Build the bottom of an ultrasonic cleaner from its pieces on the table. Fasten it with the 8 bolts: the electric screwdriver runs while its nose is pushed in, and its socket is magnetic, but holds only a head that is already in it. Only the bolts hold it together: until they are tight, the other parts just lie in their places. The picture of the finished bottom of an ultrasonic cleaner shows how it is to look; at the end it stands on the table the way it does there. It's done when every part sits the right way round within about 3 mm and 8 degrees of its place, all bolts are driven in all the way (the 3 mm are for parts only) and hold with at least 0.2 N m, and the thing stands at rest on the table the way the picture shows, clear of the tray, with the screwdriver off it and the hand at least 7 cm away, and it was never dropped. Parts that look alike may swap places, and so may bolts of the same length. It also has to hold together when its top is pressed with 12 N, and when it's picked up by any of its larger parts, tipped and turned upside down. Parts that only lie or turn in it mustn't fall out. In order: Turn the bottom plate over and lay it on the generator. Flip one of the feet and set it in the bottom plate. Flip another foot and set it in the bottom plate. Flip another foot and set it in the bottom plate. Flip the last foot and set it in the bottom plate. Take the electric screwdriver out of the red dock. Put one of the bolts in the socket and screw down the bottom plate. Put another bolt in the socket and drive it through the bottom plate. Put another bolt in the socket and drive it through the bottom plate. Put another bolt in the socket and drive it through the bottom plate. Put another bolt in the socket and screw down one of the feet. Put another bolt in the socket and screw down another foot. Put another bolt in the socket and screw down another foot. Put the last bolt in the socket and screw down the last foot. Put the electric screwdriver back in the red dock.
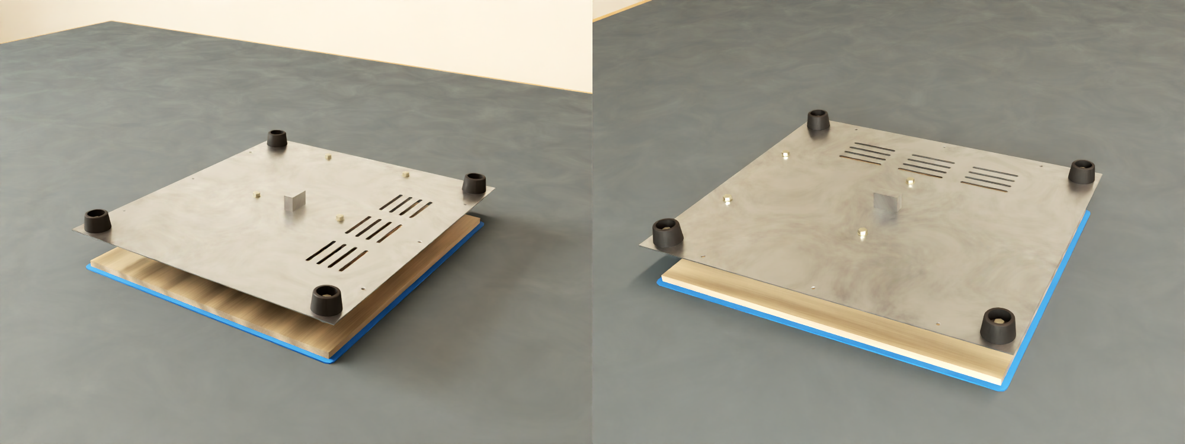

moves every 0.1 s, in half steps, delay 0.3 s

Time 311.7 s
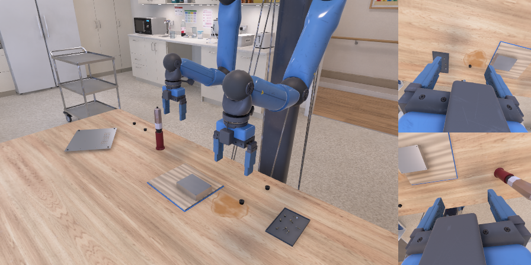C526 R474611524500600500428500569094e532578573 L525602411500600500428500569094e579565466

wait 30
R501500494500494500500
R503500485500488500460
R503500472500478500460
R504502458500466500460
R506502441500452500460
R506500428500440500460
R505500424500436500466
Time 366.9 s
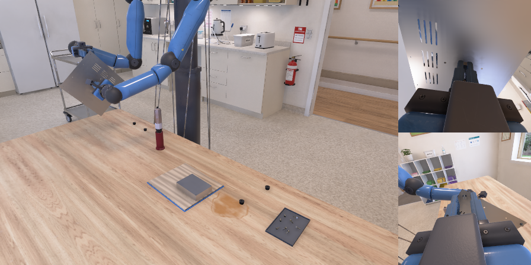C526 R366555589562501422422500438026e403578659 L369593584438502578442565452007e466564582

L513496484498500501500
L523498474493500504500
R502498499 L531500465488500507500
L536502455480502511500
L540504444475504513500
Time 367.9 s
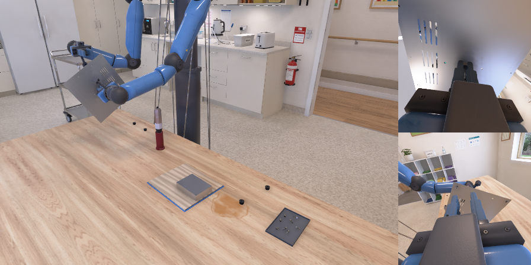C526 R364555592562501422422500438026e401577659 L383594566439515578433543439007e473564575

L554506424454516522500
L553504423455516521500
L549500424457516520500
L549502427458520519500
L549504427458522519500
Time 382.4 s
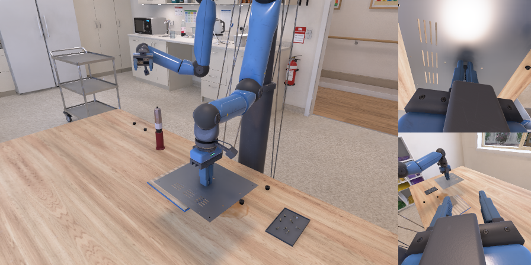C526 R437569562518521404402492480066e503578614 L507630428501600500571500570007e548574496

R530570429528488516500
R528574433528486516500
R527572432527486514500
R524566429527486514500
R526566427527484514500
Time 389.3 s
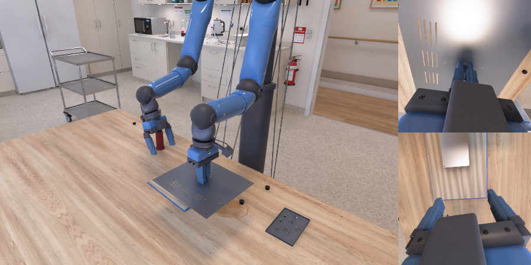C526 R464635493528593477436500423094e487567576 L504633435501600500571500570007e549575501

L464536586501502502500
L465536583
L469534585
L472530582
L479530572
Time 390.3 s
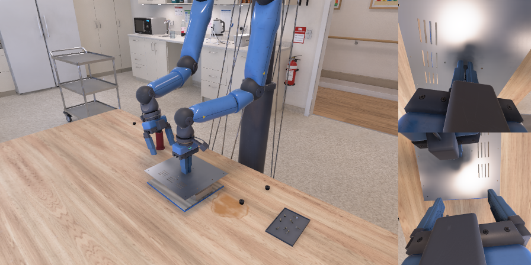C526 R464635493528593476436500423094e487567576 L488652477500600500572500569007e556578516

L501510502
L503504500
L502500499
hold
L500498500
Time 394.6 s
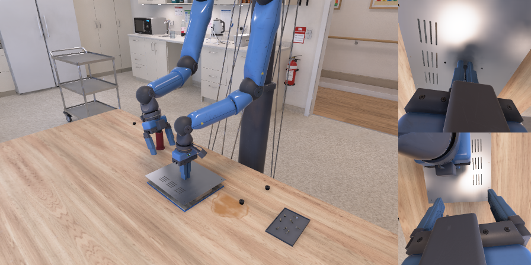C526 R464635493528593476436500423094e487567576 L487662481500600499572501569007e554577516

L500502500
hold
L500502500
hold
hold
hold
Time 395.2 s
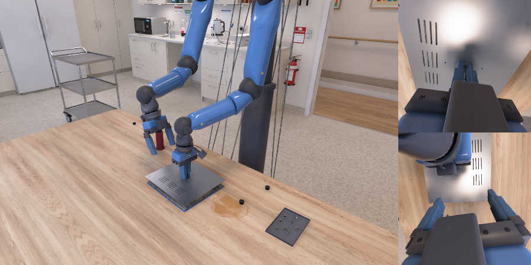C526 R465635493528593476436500423094e487567576 L487663481500600499572500569007e554577516

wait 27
L500502500500500503517
hold
hold
hold
hold
hold
hold
hold
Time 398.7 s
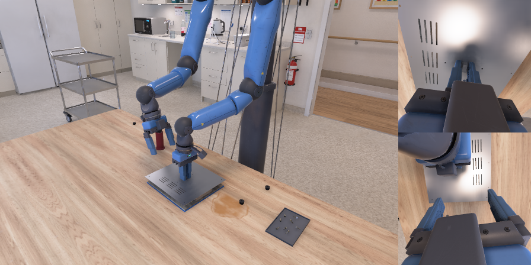C526 R465635493528593476436500423094e487567576 L487663481499600499572501569024e554577516

L501502502
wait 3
L501500502
L501498502
L500494503
L498486501
L500478500
L500470500
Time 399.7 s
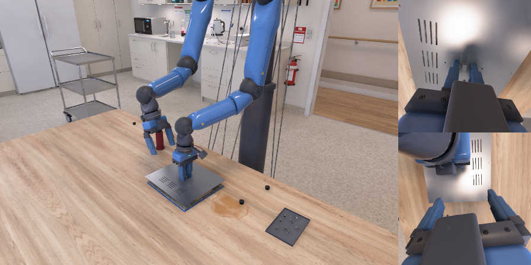C526 R464635493528593476436500423094e487567576 L487662481499600499572501569024e555578516

L500466500
L500468500
L498474501
L498486501
L500496500
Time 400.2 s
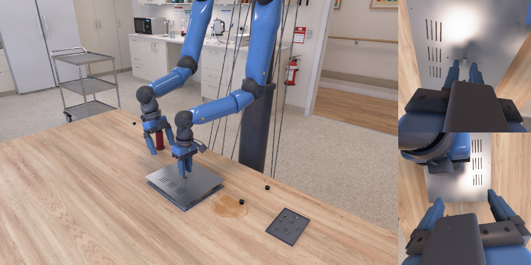C526 R465635493528593476436500423094e487567576 L487654481499600499572501569024e557578517

hold
hold
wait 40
R494500505500502500500
R486502511502506499460
R476506522503510500460 L501498502
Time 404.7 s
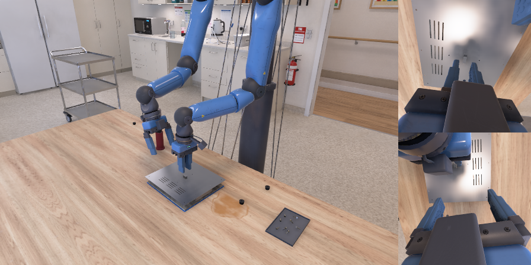C526 R465635493528593476436500423094e487567576 L486653481499600499572501569024e557578517

R464510529504514502460
R448512540506520501500
R431512551506526501500 L500500500
R422512556507530502460
R419510559507532502466
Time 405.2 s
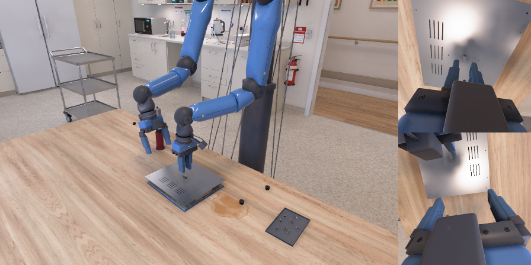C526 R458637498526594476429502430091e486568578 L487653482499600499572501569024e557578517

R420512560508534501500
R421516562510534502500
R427518562508532504500
R434518567507530502500
R440518575507530499500
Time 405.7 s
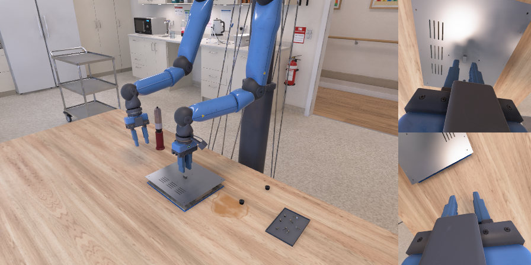C526 R434641516517596476410505457036e479569585 L487653482499600499572501569024e557578517

R439514581508532501500
R441510582508532501500
R445508584508532501500
R446510588508534501500
R447510593508534501500
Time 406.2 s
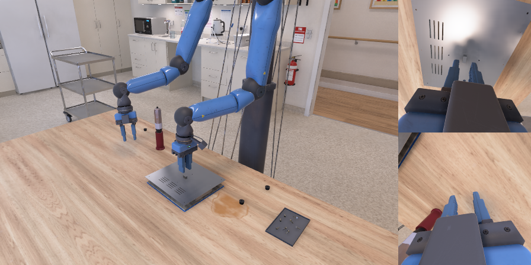C526 R416645537510597479401507486036e475569592 L487653482499600499572501569024e557578517

R454508592507532499500
R461506589507530499500
R468508591508532501500
R473512597508532501500
R476512603507534499500
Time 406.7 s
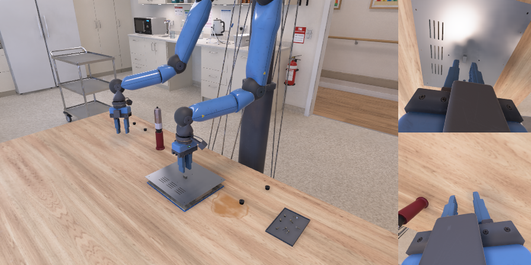C526 R402648562504599483402507518036e472569600 L486653482499600499572501569024e557578517

R478512603507534499500
R484512604507534499500
R490508604509534498500
R496506599509532498500
R501506592507530499500
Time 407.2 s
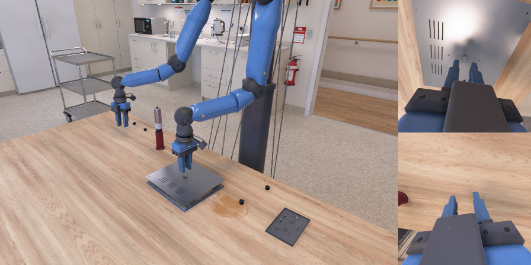C526 R396651590500599489413506549036e472570608 L487653482499600499572501569024e557578517

R505506591507532499500
R507506597509532498500
R510510598506530498500
R511514589506528498500
R510520572507524499500
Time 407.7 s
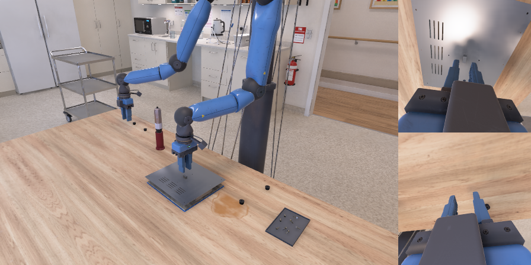C526 R396653617500600496432503574036e473571615 L487653481499600499572501569024e557578517

R506528552504518499500
R505530532503512500500
R504526515
R501520504
R500514500502500499500
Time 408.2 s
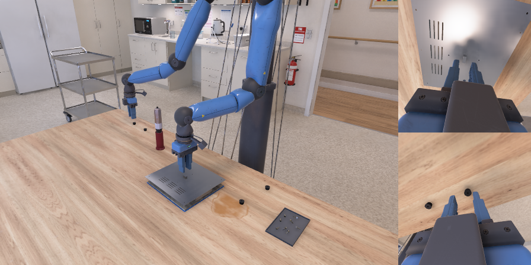C526 R398660634500600500449500586036e470570621 L487653482499600499572501569024e557578517

hold
hold
hold
R500500500
hold
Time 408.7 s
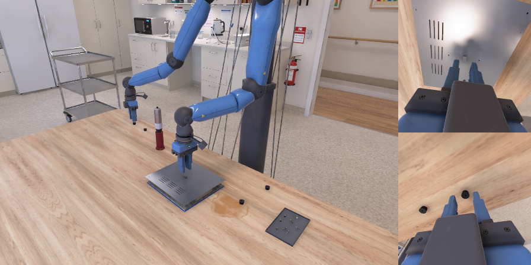C526 R398663635501600501449500586036e468569621 L486653482499600499572501569024e557578517

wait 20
R500500500500500500494
R503504503
R505510506
R505514506500500500504
R504514505
R503514500
R502514499
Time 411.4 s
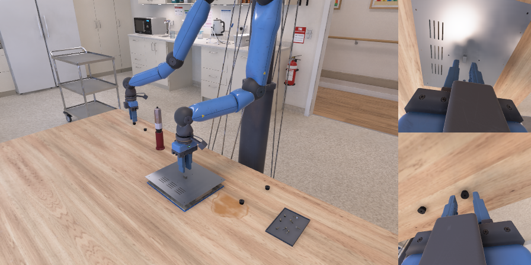C526 R399665636501600501449500586030e468568622 L487653482499600499572501569024e557578517

R499510498
R500506500
R500504500
R500502500
R500502500
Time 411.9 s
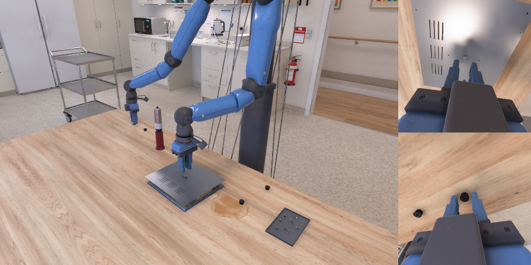C526 R399668636501600501449500586030e465567622 L487653482499600499572501569024e557578517

hold
hold
R500498500500500500470
hold
hold
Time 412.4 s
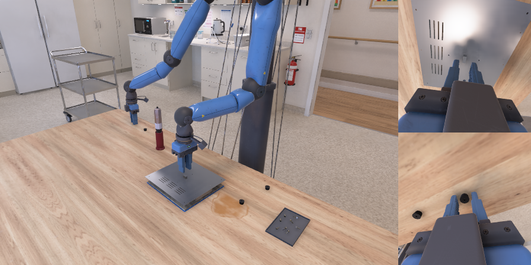C526 R399669636501600501449500586030e464566622 L487653482499600499572501569024e557578517

hold
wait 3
R500498500
R500494500
R500488500
R500480500
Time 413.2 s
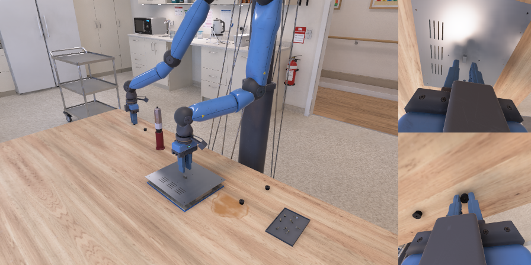C526 R399669636501600501449500586018e465566622 L487653482499600499572501569024e557578517

R500468500
R500460500
R501470502
R503488500
hold
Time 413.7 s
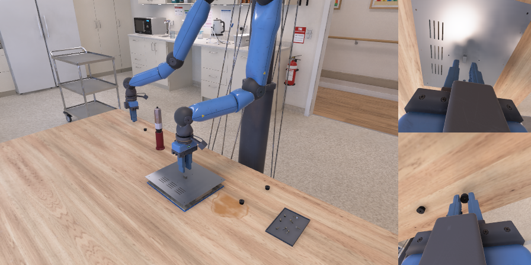C526 R399663636501600501449500586018e468568621 L486653482499600499572501569024e557578517

hold
hold
hold
R500498500
hold
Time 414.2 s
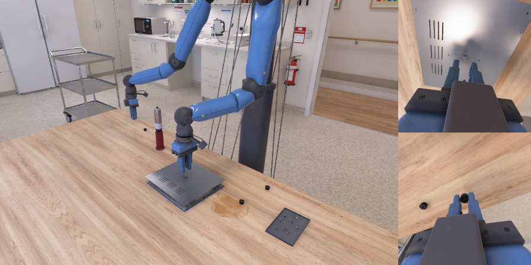C526 R399660636501600501449500586018e471570621 L486653482499600499572501569024e557578517

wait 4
R499492498 L498498501503498500500
R502484496498500501500 L494494502507494502540
R506474485496500498500 L489486506509490505500
R514466473491500495500 L486480509515486509500
R520460452484500490500 L482474512522480511500
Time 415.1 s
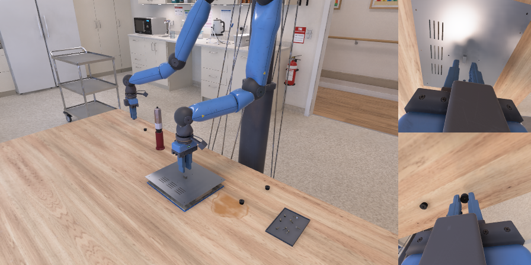C526 R399660636501600501449500586018e471570621 L486652482499600500572501569024e557578517

R526458434480500488500 L478468518527476511500
R529460422477500485500 L477464519530474512500
R532462412473500483500 L476464517532474510500
R534460405470500483500 L476462517532474507500
R537458403469500481500 L476462517532474507500
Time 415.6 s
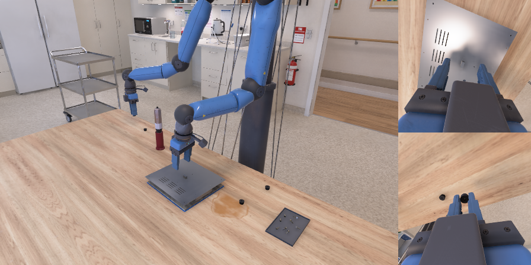C526 R403650626506599490449512585018e476572619 L482646485490598516560493579065e556578516

R535458404468500480500 L476462517533476506500
R534458405466500481500 L476460517535478505500
R535454404468500483500 L474460516537478504500
R538452401469500481500 L474460516537478504500
R541454402469500481500 L474458516535478502500
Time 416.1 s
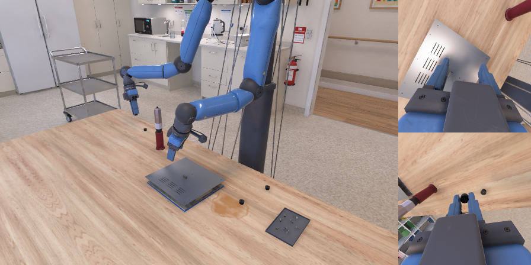C526 R413639600522591465454542578018e479573615 L475636490475588540540472587064e554577513

R541454405466500481500 L476458517537480501500
R538452404466500481500 L474458516538482500500
R538450404469500481500 L475458513540484498500
R538454407469500481500 L477460513540484498500
R538456407468500480500 L477460513539486497500
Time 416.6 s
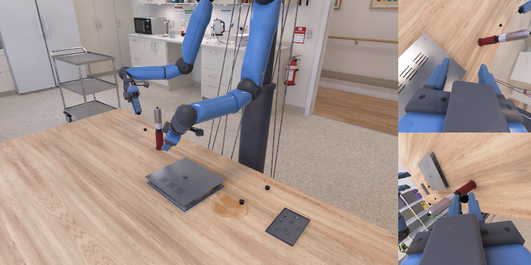C526 R423626574536572441463569562018e481574612 L468625494463570561524443579064e551577510

R534454405468500480500 L477458513539488497500
R531452405469502481500 L477456513540488495500
R531456408470502483500 L477458513542490494500
R534462412470502483500 L479460515542492494500
R530460411470502483500 L479460515541492493500
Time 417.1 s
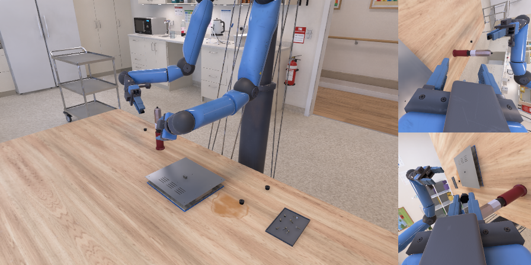C526 R434614548547545424477589539018e483574608 L461613498454544577512417555064e547575506

R526456412470500483500 L479458515539494494500
R524460421475500485500 L479462515535496495500
R522468438479502486500 L480468516530498496500
R516476456484502490500 L481476518523498497500
R508484472491502495500 L484482521516500497500
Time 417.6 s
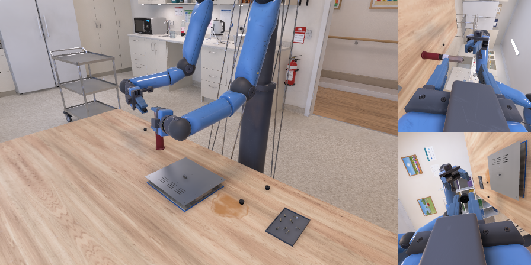C526 R443601521552512416494599511018e483574602 L454601502449513585503401516064e543574503

R504492486 L486490521509500498500
R503498497499500498500 L490496519
L493498514
L496500508
hold
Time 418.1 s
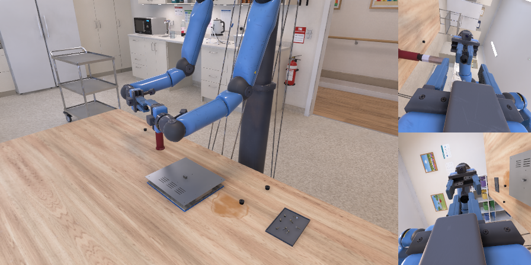C526 R446596512552501414500600501018e483574600 L449596507449500586500400500064e541574504

L500500500
R500500500
hold
hold
hold
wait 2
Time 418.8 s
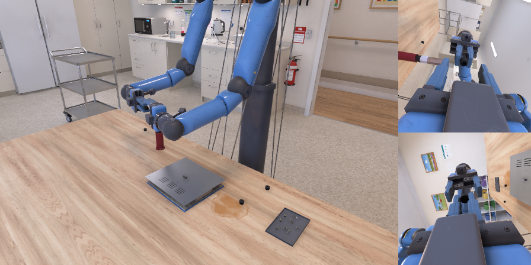C526 R446596512552500415500600501018e483573600 L448596509449501586500400500064e541574504

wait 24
L500500500501500502464
L500502503
L498504504500500500500
L496504508
L495502512
L495500512
L495498509
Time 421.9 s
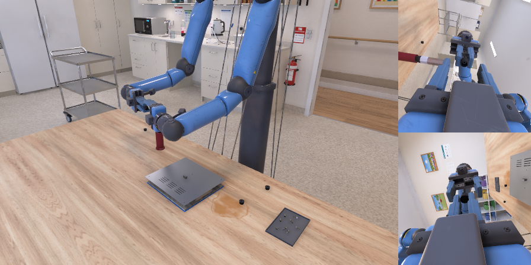C526 R446596512552500415500600501018e483573600 L448596509449500586500400500053e541574504

L495498507
L497500505
L498500504
L498500504
hold
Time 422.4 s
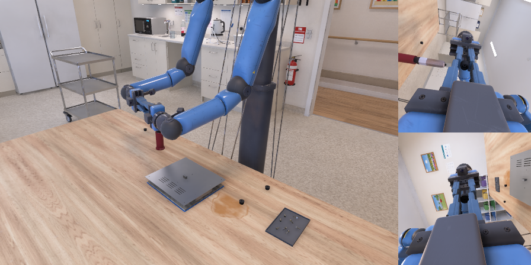C526 R446596512552500415500600501018e483573600 L446596512449500586500400500028e540574505

hold
L500498500500500500472
hold
hold
hold
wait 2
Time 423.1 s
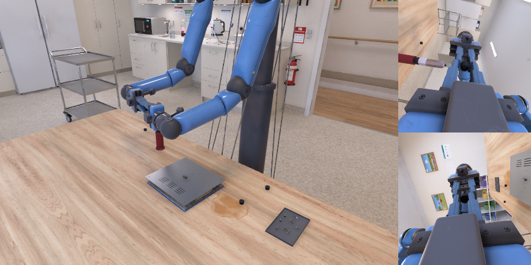C526 R446596512552500415500600501018e483573600 L446596512449500586500400500028e540574505

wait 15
R500500500500500500514
hold
hold
hold
hold
R500498503
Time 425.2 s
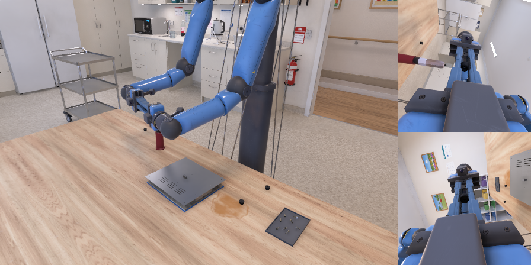C526 R446596512552500414501600500021e483573600 L446596512449500586500400500017e540574505

R498498504
R495500509 L503500497
R493500516 L503498495
R488500523 L505498488
R483500530 L509500482
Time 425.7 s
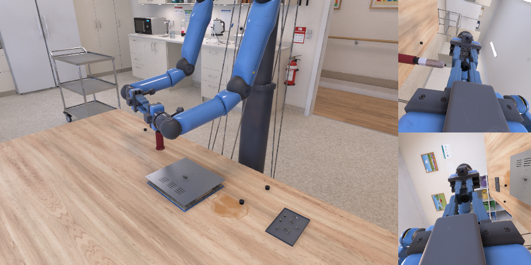C526 R446596513552500414501600501032e483573600 L446596512449500586500400500017e540574505

R486504527503500503500 L510506484496500498500
R492510522507500505504 L510510487493500495500
R495520532514500507500 L514520479488500492500
R494530549520500512500 L519532466480500488500
R489546566528500518500 L526542456472500484500
